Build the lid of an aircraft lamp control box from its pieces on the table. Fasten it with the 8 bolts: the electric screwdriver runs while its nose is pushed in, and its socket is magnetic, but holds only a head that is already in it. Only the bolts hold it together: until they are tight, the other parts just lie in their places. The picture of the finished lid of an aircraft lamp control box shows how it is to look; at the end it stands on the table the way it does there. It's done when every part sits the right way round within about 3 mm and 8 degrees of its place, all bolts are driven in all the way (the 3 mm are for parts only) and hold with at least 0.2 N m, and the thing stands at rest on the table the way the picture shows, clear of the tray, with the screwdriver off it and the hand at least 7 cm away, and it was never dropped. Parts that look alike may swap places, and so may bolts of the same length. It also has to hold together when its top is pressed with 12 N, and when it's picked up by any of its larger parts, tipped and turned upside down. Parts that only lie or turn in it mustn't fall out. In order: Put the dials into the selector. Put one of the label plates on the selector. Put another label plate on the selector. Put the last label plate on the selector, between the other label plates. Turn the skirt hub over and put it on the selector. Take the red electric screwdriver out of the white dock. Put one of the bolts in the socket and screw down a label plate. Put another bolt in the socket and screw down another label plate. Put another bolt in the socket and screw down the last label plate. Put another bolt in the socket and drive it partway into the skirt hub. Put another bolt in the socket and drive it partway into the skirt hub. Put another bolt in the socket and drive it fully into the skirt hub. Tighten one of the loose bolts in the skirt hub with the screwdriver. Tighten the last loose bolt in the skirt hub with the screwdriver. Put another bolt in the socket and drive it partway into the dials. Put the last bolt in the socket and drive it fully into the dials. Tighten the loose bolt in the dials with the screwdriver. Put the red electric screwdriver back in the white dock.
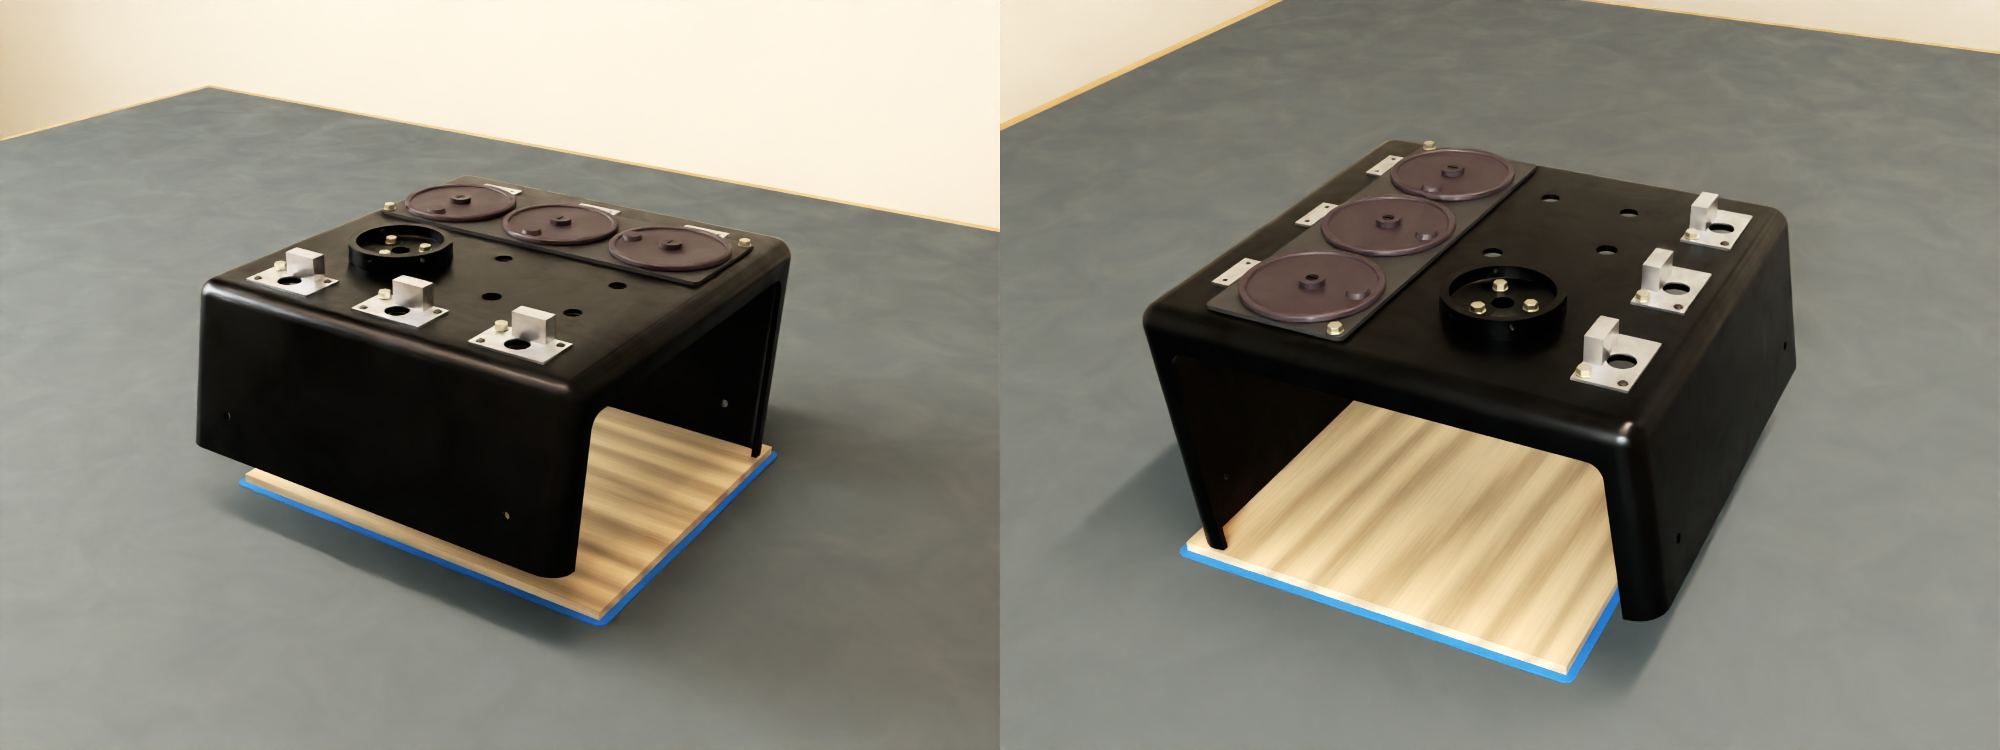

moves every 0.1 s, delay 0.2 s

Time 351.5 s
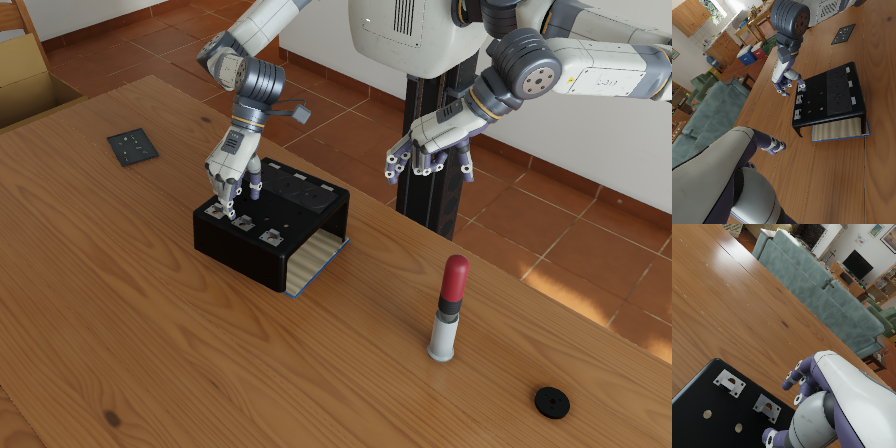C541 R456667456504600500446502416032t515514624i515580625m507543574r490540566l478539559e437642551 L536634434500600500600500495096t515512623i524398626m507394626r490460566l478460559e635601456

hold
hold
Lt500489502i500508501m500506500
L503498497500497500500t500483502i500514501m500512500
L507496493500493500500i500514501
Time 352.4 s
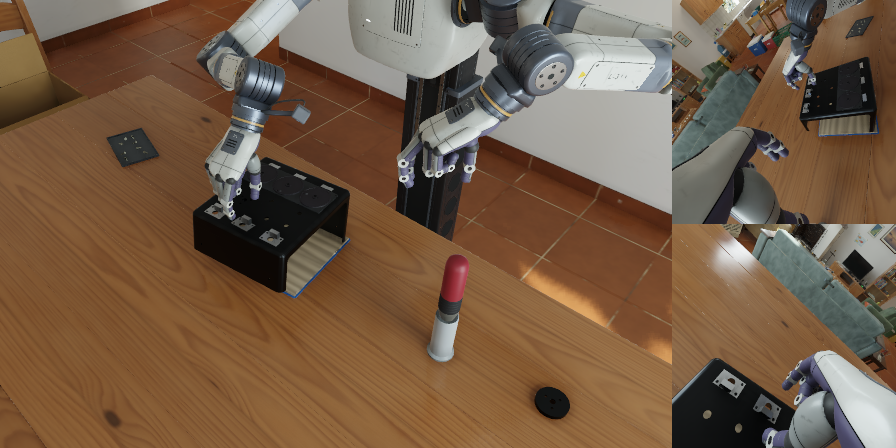C541 R456667456504600500446502416032t515514624i515580625m507543574r490540566l478539559e437642551 L539632430500600500600500508069t515494625i524412626m507408626r490460566l478460559e637599458

L530486469500470500500t500498500i500505500m500505500e513492515
L530487468500470500500t500498500i500503500m500505500
L531490468500470500500
L530495468500470499500t500497500
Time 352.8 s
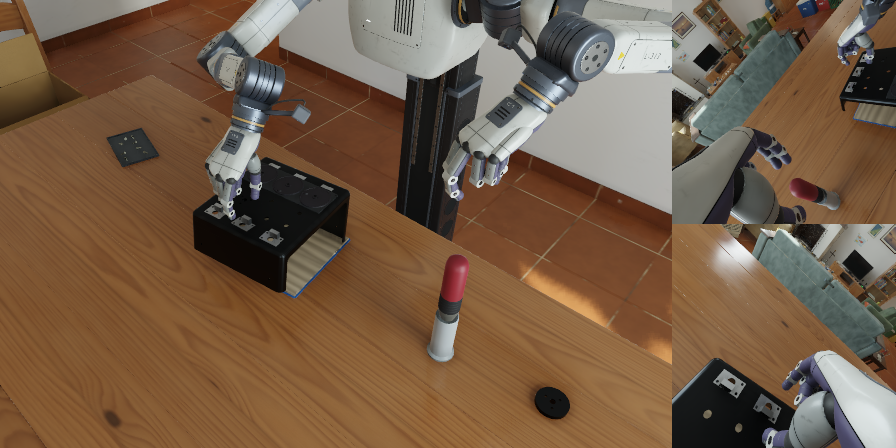C541 R456667456504600500446502416032t515514624i515580625m507543574r490540566l478539559e437642551 L551626418499600501589500546051t515487625i524422626m506420626r490460566l478460559e643594465

L531501469499470499500t501494499i500503499m500504499r500500499
L530507469499470499500t501487498i500507499m500507498r500500497l500500498
L529515469499471500500t500500499i500499500m499500500r500499500l500501500
L527522470500473500500t500504500m500498500r500500501
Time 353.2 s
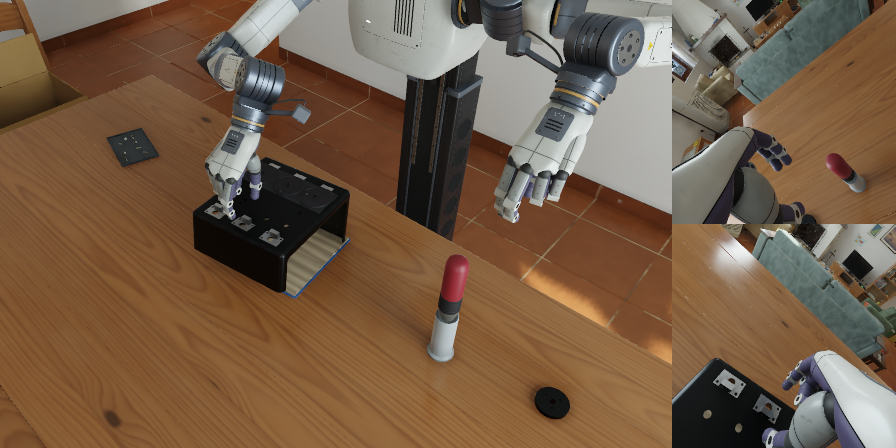C541 R456667456504600500446502416032t515514624i515580625m507543574r490540566l478539559e437642551 L564625405500600500561500579042t515482624i524425625m506424625r490460566l478460559e646592468

L524530474500476500500m500496501
L520536479500480499500
L515544484500484499500
L512548487499487500500
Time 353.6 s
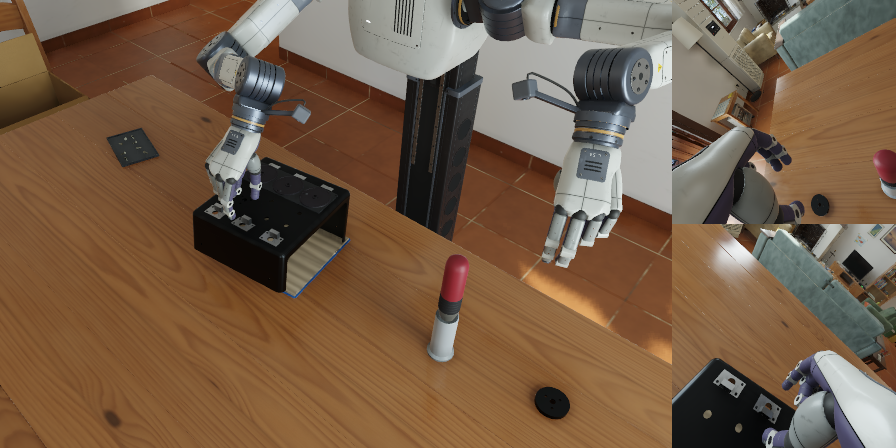C541 R456667456504600500446502416032t515514624i515580625m507543574r490540566l478539559e437642551 L574635393499600500528500596044t515483624i524423625m506423625r490460566l478461559e646591469

L511551489499489500500
L511552489500489500500
L511553489500489500500
L511552488500489499500
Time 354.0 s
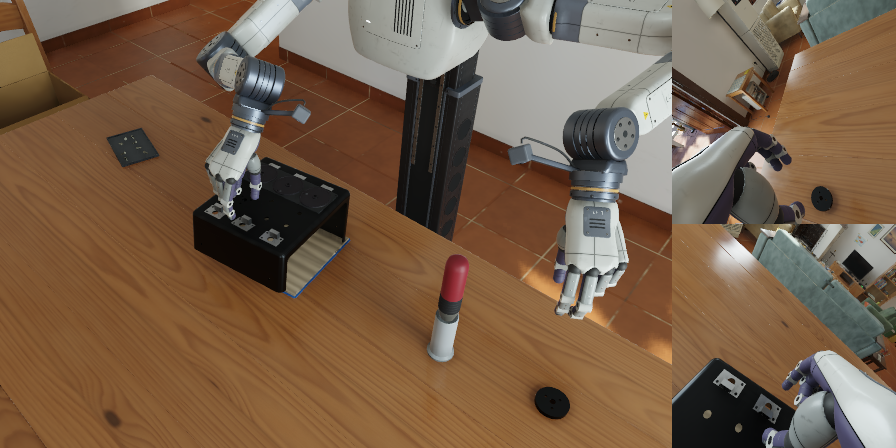C541 R456667456504600500446502416032t515514624i515580625m507543574r490540566l478539559e437642551 L580654388500600500510500599045t515483624i524423625m506423625r490460566l478461559e645592467

L511552488500489499500
L511550488499489500500
L510546490499490500500
L508540492499492500500
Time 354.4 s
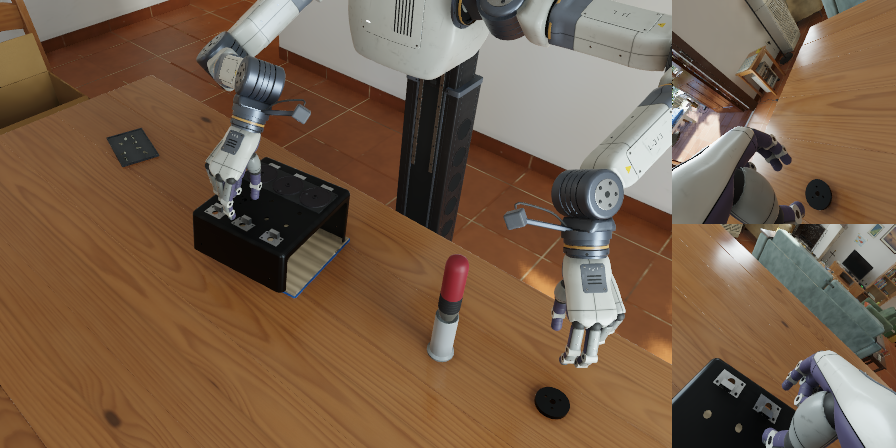C541 R456667456504600500446502416032t515514624i515580625m507543574r490540566l478539559e437642551 L584676383500600500494500600045t515483624i524423625m506423625r490460566l478461559e641598462

L506529494500494500500
L503519496500496500500
L501509499e496502496
hold
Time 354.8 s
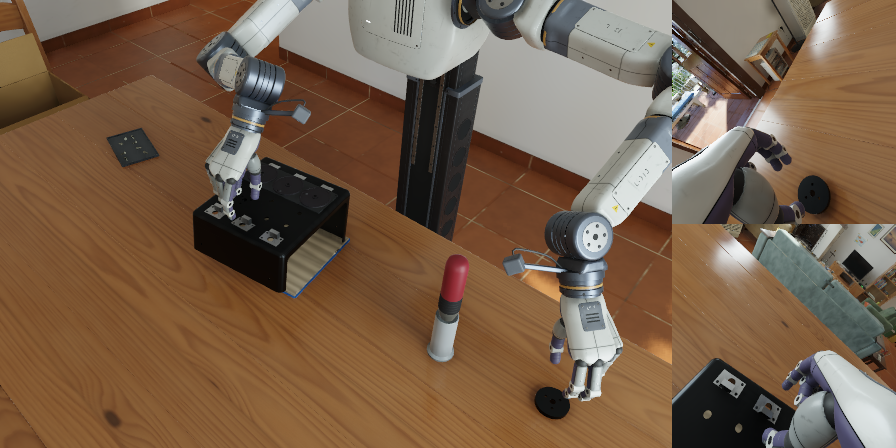C541 R456667456504600500446502416032t515514624i515580625m507543574r490540566l478539559e437642551 L587690380499600500484500599045t515483624i524423625m506423625r490460566l478461559e637605458

hold
hold
hold
hold
